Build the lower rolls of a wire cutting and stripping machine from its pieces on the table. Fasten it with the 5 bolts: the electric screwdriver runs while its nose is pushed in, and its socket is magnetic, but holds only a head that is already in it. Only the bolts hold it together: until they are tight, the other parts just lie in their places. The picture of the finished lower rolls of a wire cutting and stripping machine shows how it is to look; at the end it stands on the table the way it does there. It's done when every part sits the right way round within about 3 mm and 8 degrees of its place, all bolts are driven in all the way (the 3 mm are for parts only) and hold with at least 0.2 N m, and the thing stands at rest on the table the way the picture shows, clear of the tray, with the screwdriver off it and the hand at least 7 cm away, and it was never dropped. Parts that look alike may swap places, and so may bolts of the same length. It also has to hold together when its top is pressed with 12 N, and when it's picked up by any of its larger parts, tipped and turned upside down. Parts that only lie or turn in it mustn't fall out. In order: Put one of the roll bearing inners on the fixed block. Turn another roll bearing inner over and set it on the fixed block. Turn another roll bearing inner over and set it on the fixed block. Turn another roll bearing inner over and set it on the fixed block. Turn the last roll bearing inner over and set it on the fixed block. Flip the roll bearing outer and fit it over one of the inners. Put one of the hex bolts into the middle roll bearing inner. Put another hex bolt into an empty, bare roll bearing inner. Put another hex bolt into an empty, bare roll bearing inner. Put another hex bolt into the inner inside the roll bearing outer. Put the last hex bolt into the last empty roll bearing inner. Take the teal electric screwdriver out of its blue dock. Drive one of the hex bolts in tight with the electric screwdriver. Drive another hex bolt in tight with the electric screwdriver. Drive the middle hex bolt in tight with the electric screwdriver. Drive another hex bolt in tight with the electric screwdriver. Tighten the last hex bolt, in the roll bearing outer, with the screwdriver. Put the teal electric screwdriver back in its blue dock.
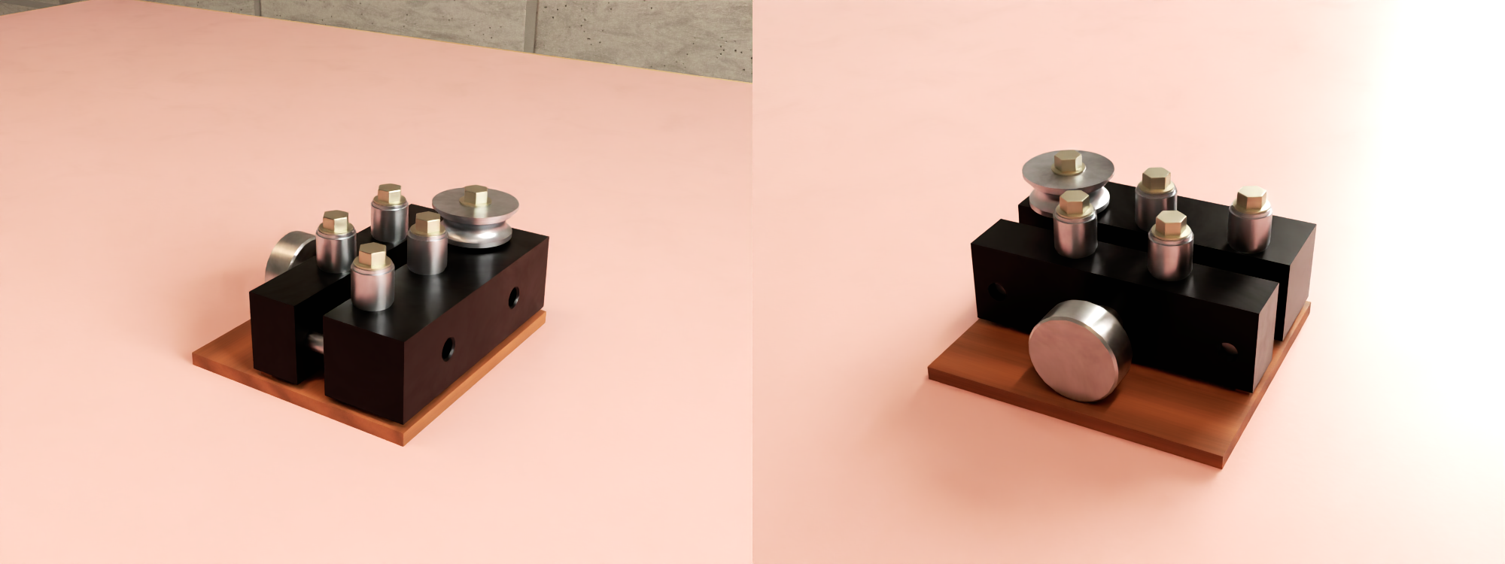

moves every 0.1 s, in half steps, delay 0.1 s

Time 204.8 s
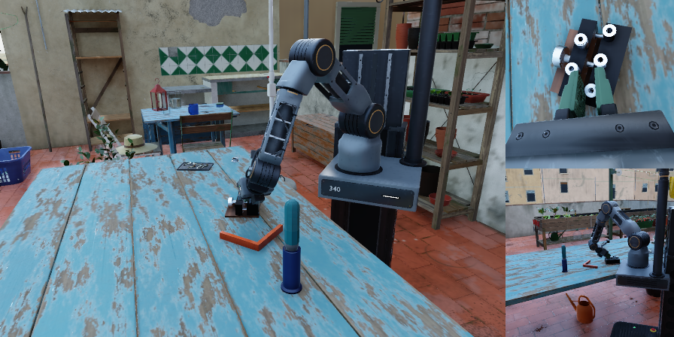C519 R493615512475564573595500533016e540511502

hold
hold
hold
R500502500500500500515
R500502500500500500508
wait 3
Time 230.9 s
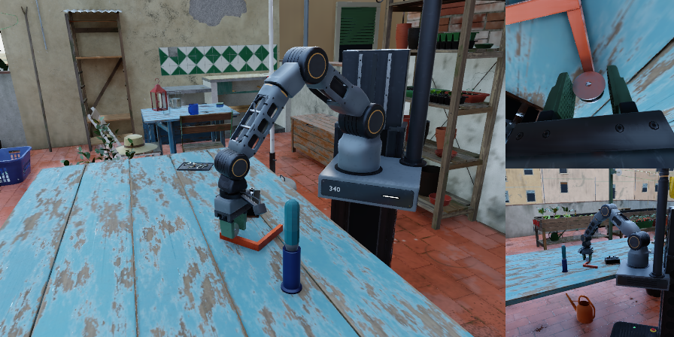C519 R483623467495600505444501417043e536515501

R504504496523500533500
R504504496523500533500
R504506496521500530500
R504504498517500526500
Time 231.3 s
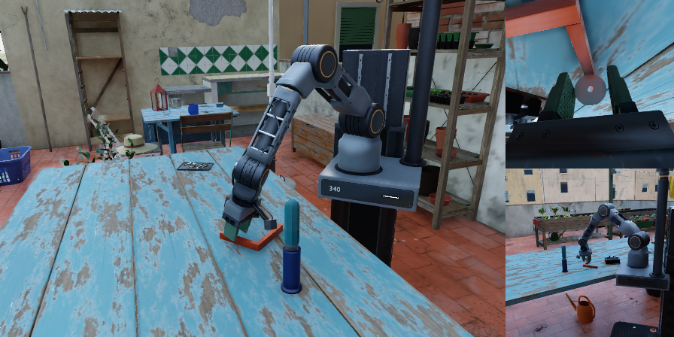C519 R484624466472594520444501417043e541515496

R502502500514500520500
R500502498508500515500
R500502498507500511500
R502502500505500507500
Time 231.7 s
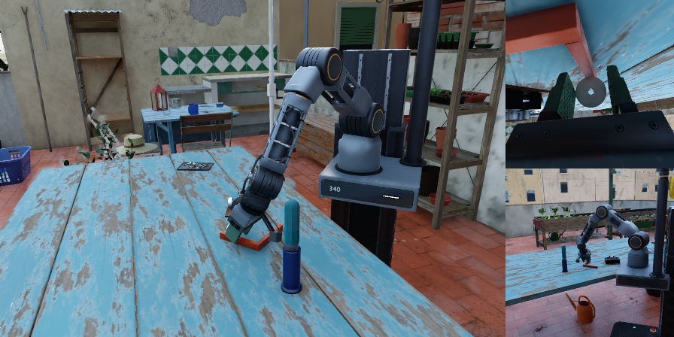C519 R485624466458586529444501417043e543516491

R500500500504500504500
R500500500
hold
R500500500500500500487
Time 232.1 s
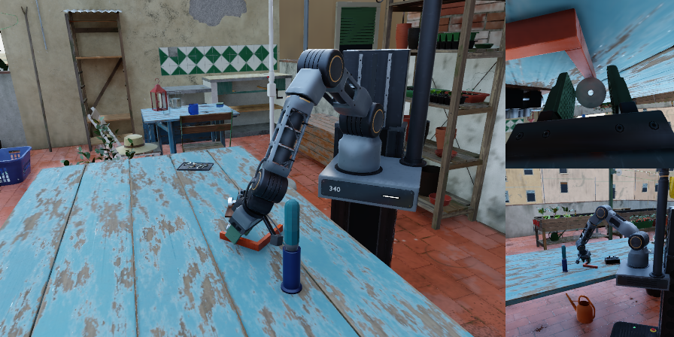C519 R485624466455584531444501417043e544517490

hold
hold
hold
hold
hold
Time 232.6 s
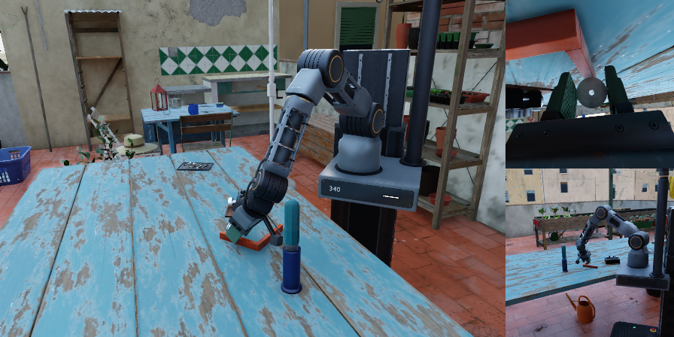C519 R485624466455584531444501417038e544517490

hold
R500500500500500500490
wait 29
R500484500
R502466502
R502450516490508495500
R505450533481514492500
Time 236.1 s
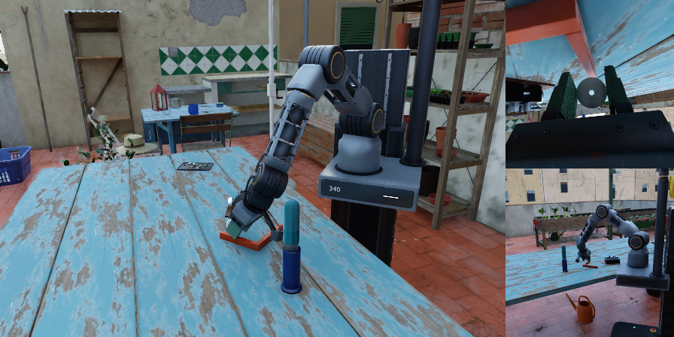C519 R485620466455584531444500417038e545515491

R507460547473520489500
R511474551471522489500
R509484551469522487500
R509488549471520487500
